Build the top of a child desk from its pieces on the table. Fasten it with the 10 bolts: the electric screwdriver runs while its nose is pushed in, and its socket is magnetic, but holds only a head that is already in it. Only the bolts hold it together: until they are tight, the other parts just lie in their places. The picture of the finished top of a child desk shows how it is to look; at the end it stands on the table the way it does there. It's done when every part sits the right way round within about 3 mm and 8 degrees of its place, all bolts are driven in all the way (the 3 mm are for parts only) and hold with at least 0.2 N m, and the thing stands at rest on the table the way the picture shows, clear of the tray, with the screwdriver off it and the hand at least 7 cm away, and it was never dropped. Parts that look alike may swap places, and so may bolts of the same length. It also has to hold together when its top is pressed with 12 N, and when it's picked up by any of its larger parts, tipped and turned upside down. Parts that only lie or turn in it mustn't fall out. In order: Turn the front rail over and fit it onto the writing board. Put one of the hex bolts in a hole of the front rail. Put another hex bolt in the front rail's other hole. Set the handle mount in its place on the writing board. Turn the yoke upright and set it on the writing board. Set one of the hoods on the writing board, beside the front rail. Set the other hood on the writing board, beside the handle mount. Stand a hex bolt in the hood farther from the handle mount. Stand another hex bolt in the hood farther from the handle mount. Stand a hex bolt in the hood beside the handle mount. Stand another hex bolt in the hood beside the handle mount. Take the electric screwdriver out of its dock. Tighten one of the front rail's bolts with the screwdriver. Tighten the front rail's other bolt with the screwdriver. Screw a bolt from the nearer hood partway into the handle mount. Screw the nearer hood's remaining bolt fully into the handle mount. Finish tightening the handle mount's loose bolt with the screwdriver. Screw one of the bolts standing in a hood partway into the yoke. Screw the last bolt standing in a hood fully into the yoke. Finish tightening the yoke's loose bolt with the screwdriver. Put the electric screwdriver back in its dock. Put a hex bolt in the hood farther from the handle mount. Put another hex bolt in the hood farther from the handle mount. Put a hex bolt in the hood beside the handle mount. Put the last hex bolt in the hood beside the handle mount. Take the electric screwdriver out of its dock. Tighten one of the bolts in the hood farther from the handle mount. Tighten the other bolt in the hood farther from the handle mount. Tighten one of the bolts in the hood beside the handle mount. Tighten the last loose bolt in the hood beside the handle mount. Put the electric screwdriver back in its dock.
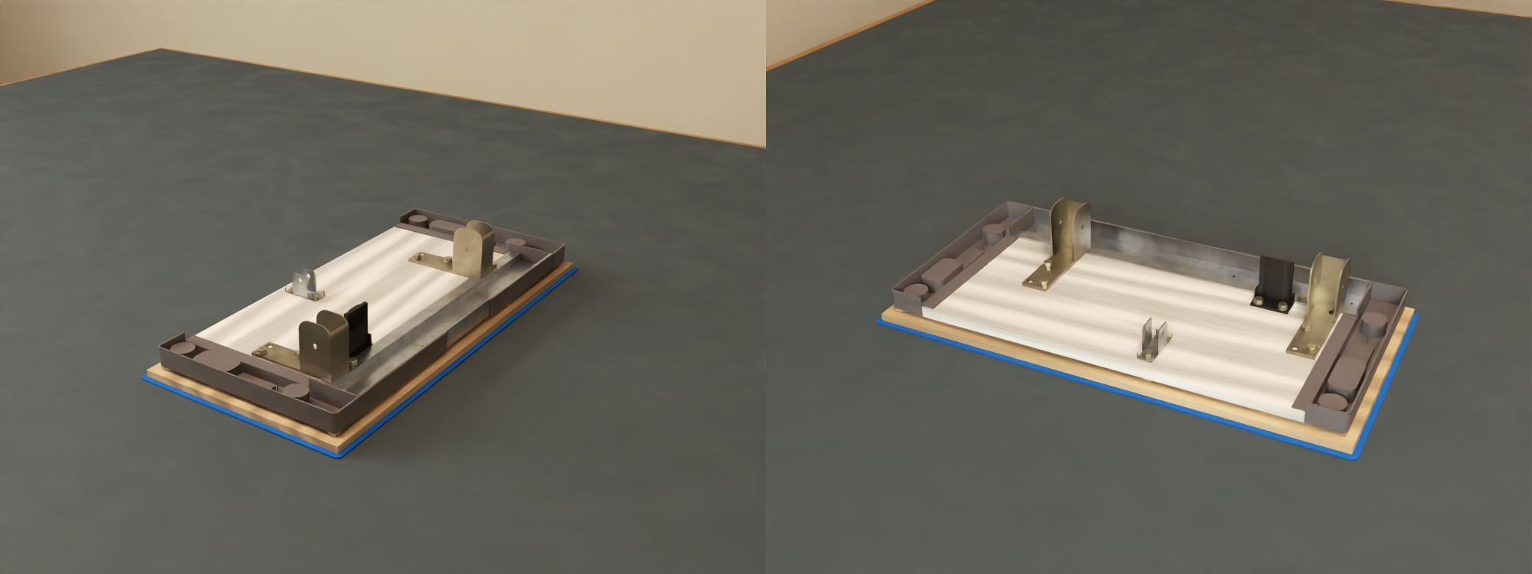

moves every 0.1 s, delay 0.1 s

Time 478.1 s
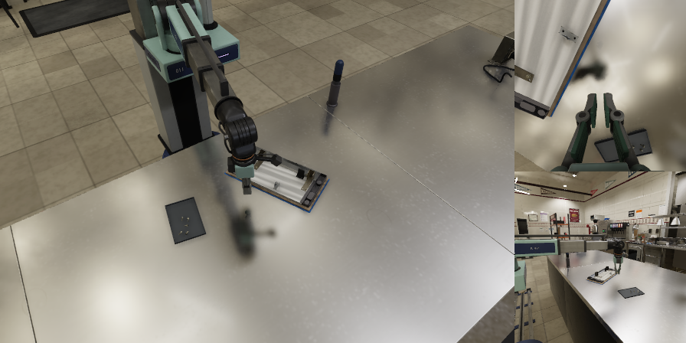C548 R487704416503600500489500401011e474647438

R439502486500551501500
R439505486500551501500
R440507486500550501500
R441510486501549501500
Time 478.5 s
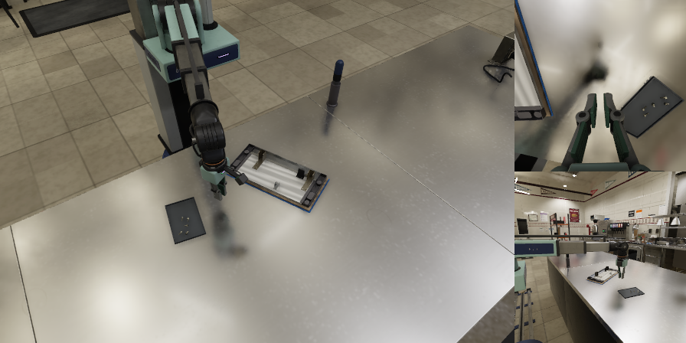C548 R467705411502600499435500424011e457648435

R444513486501547501500
R449517488501542502500
R457519490501536502500
R468519493501527501500
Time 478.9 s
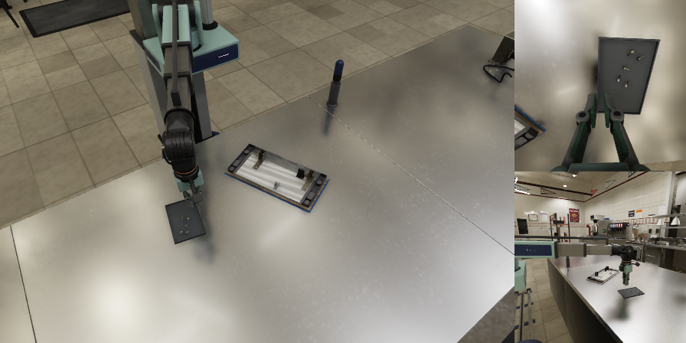C548 R447710406500600499404500472011e443652431

R478516495501519501500
R487512497501511500500
R494509499
R498505500500502500500
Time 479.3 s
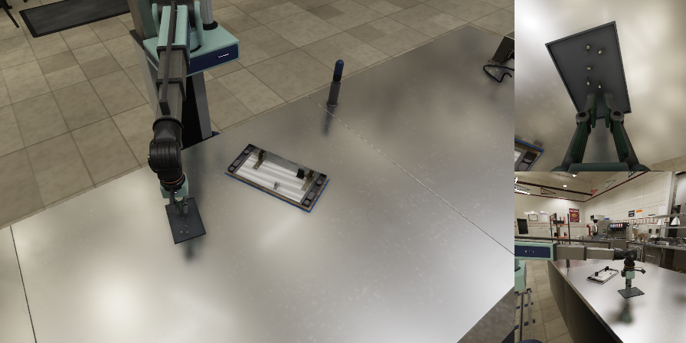C548 R441715404500600500401500489011e438656429

hold
hold
hold
hold
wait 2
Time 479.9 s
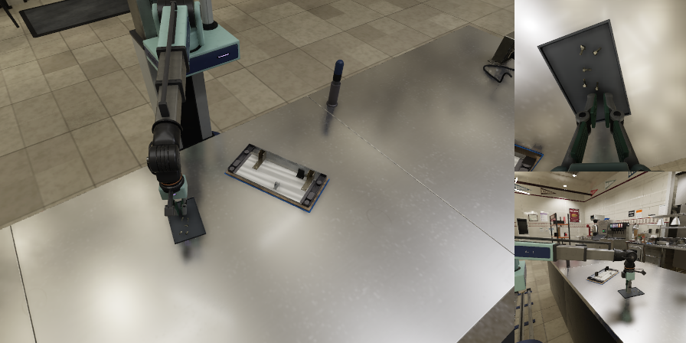C548 R441715404500600500401500490011e438657429

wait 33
R500500499
R501501498
R502503496
R503504496
R502504496
R502503497
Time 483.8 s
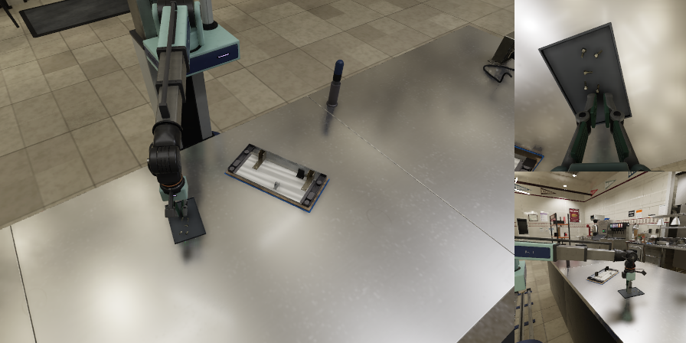C548 R441716403500600500401500490011e439658428

R501503497
hold
R500502498
R500502499
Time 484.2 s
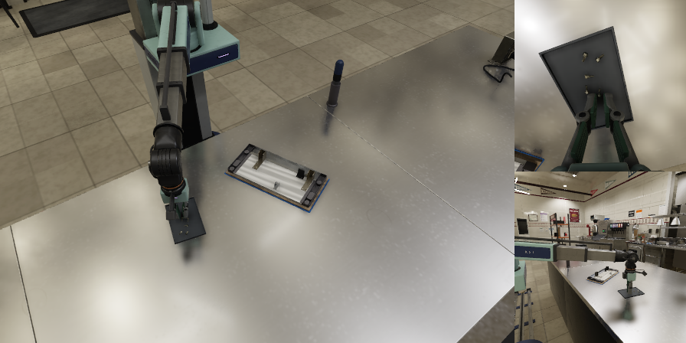C548 R442717402500600500401500490011e439658427

R500502499
R500500500
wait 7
R500500500500500500496
hold
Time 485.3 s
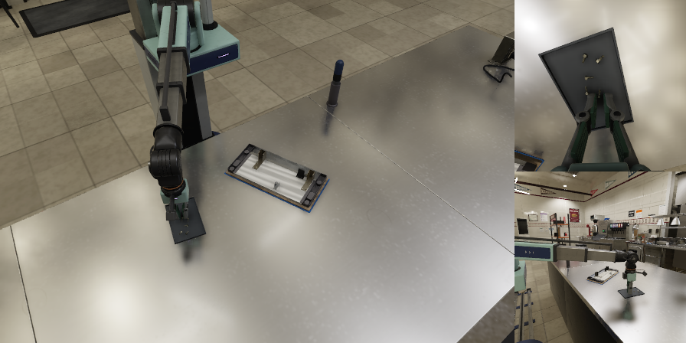C548 R442717402500600500401500490007e439658427

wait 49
R501499500
R502497501
R506493502500502498500
R513490503501504495500
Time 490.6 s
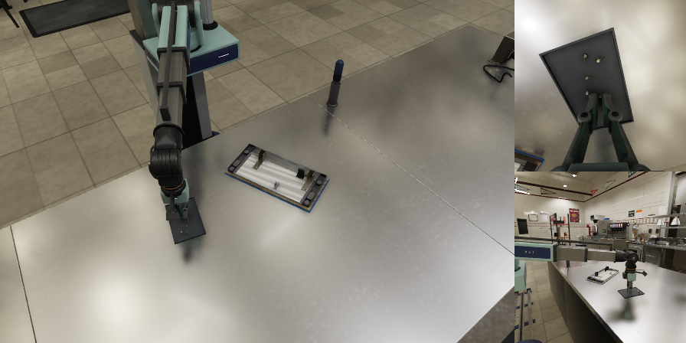C548 R442717402500600500401500490006e439658427

R523488505502508492500
R532488507504511488500
R543489510507514484500
R552491511510517481500
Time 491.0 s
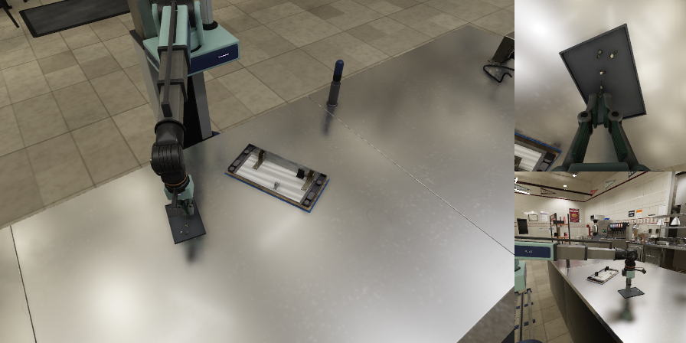C548 R450713404510599502400510499006e441655428

R559493513513519479500
R562494513515520479500
R563496514517519479500
R563497514520518479500
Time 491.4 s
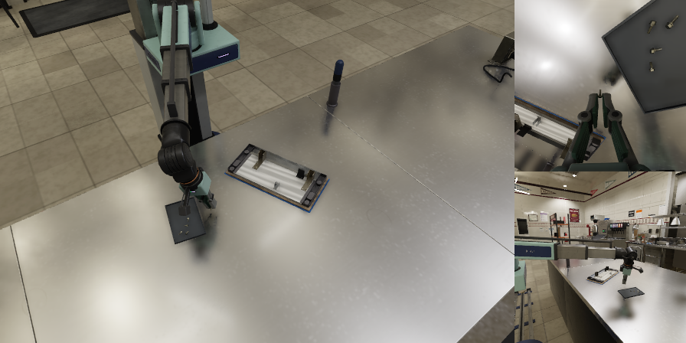C548 R470711408534593511408531524006e447656426

R563498514522517480500
R564497514524516481500
R565497515525514482500
R564497515527513483500
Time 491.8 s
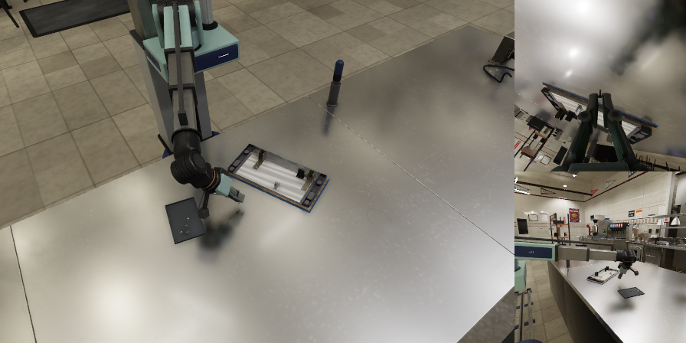C548 R491710413557579524423540550006e455664424

R563496515528511484500
R563496514530510485500
R562496514530508486500
R561495513531507487500
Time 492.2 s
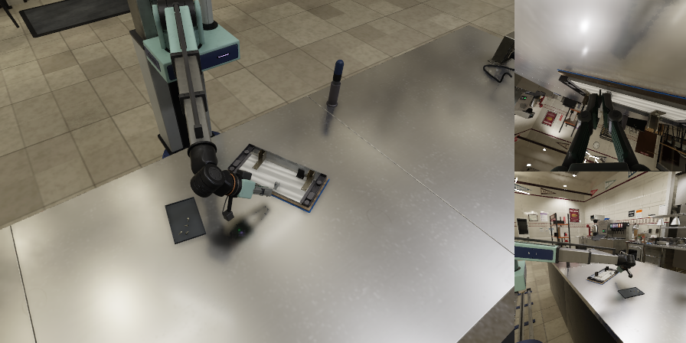C548 R513708418573557538438533571006e466674420

R555497513529505488500
R549499511526504490500
R540502509520502492500
R530503507515501494500
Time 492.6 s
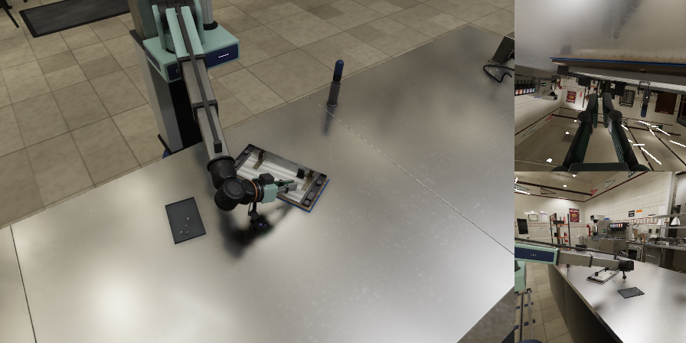C548 R531708422582532548446515583006e478685419

R519505505510500496500
R511505503
R505504501
hold
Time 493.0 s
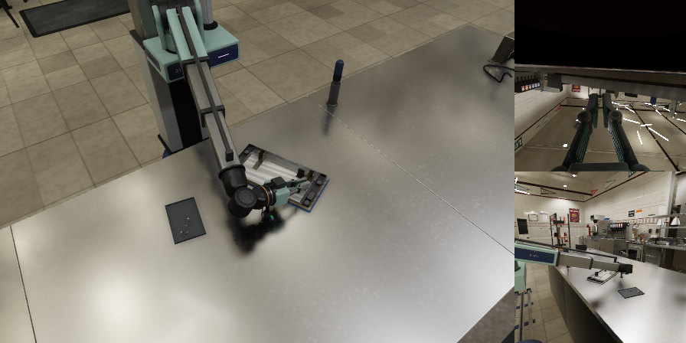C548 R538709424583523551447507584006e482690418

hold
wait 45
R500501500
R500503500
R500505499
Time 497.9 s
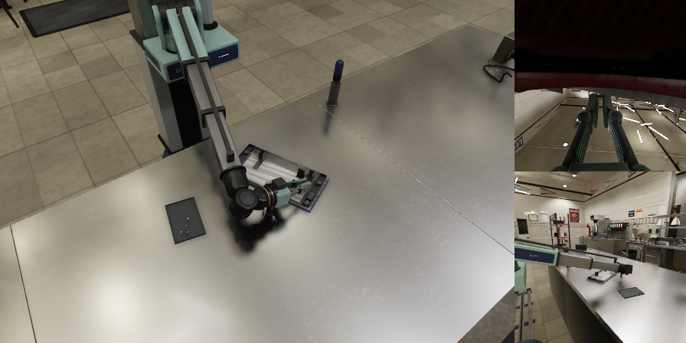C548 R538710424583523551447508584006e482691418

R499505499
R499504499
hold
R500501500
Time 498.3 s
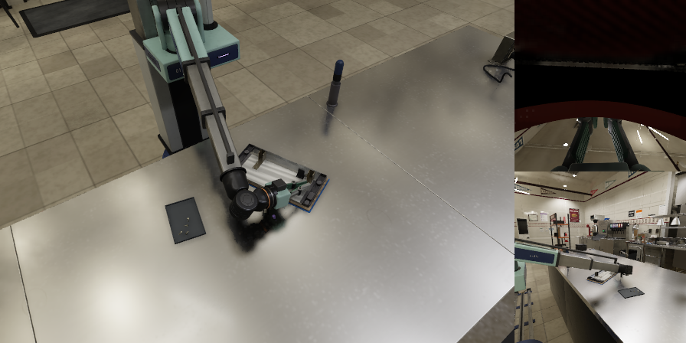C548 R538711424583523551447508584006e482692418

hold
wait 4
R500500500501501499500
R500500500501501498500
hold
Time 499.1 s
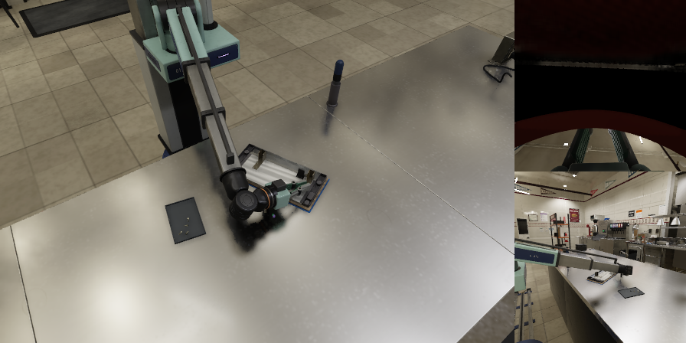C548 R538711424584522550447508585006e482692418

R500500500500500499500
hold
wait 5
R500502500
R500505500
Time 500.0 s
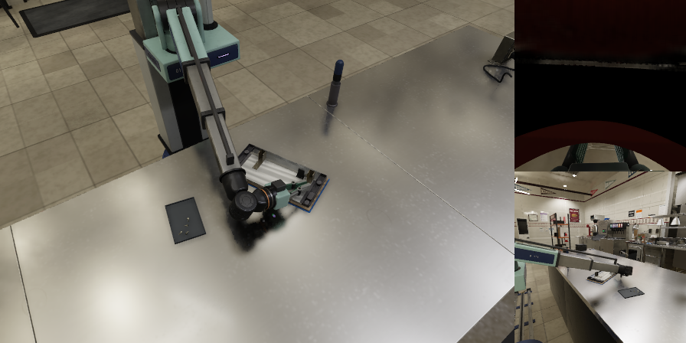C548 R538711424584521550447508585006e482693418

R500506500
hold
R500502500
hold
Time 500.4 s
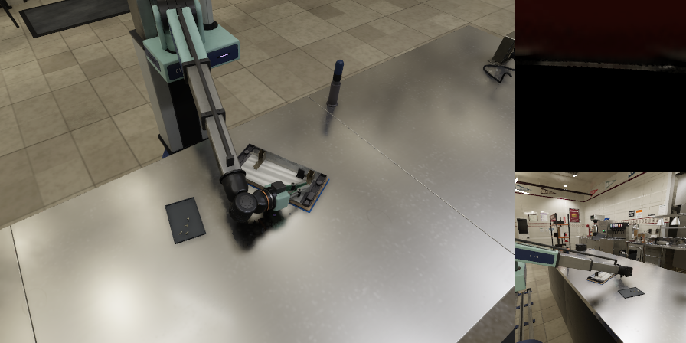C548 R538713424584521550447508585006e482694418

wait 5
R500500500500500500505
hold
hold
hold
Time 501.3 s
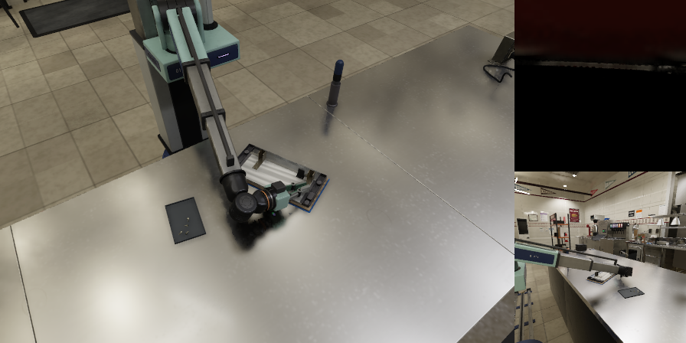C548 R538713424584521550447508585011e482694418

R500499500
R500498500
R499496499
R499493499
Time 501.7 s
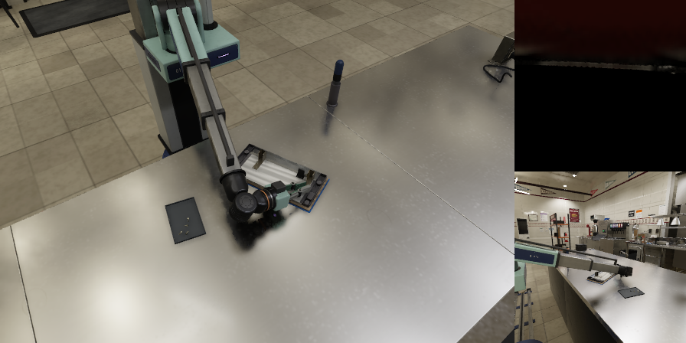C548 R538712424584521550447508585011e482694418

R498492499
R499492500
R499494500
hold
